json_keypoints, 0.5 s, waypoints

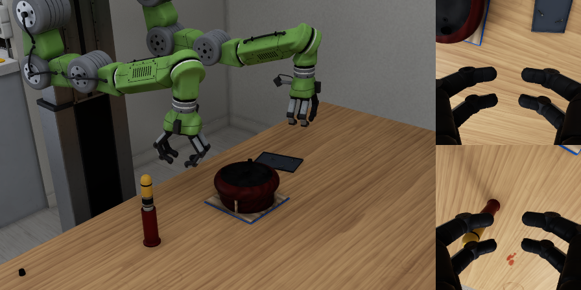R 496 -106 224, -9 -7 -99, 89 45 -12, 30, tips 19 -23 130, 18 23 131, -18 23 131, -18 -23 131. L 570 312 211, 0 0 -100, -30 95 0, 26, tips 18 21 130, 18 -21 130, -18 -20 130, -18 21 130. Base. Camera 1472 -934 883, -64 63 -43, 72 70 -4
{"right": {"points": [506.5, -97.0, 342.9, 473.3, -117.2, 226.6, 517.7, -94.6, 220.8], "thumb": [18.8, -23.2, 130.3], "index": [18.4, 23.0, 130.7], "middle": [-18.4, 23.2, 130.8], "ring": [-18.4, -22.8, 130.9]}, "left": {"points": [570.2, 312.8, 331.0, 563.2, 334.4, 210.9, 576.9, 290.4, 211.0], "thumb": [18.5, 21.4, 130.2], "index": [18.4, -20.8, 130.5], "middle": [-18.4, -20.5, 130.2], "ring": [-18.4, 20.7, 130.3]}, "base": [0.0, 0.0, 0.000]}

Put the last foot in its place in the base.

{"right": {"points": [492.8, -238.8, 355.3, 470.0, -250.2, 235.4, 505.9, -214.8, 235.8], "thumb": [18.8, -22.8, 130.3], "index": [18.4, 22.8, 130.6], "middle": [-18.4, 22.8, 130.7], "ring": [-18.4, -22.0, 130.7]}, "left": {"points": [569.7, 312.4, 331.2, 562.6, 334.1, 211.2, 576.5, 289.9, 211.3], "thumb": [18.5, 21.7, 130.7], "index": [18.4, -20.8, 130.4], "middle": [-18.4, -20.1, 130.0], "ring": [-18.4, 20.9, 130.4]}}
